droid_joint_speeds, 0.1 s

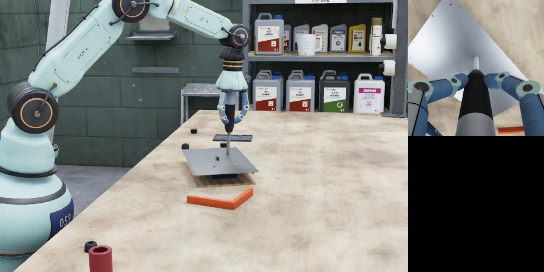R joints -37 29 75 -5 70 93, 440 332 921, -5 -1 -100, 58 -82 -2, 24, tips 0 -19 146, 16 10 146, -18 11 146. Torso joints 155. Base. Camera 685 -1395 1244, -18 96 -21, 98 18 -1

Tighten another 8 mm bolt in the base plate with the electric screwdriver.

[0.15, 0.31, -0.54, 0.28, 0.47, -0.24, 0.94, 0.000, 0.000, 0.000, 0.000, 0.000, 0.000, 0.000, 0.000, 0.000, 0.000, 0.000, 0.000, 0.00]
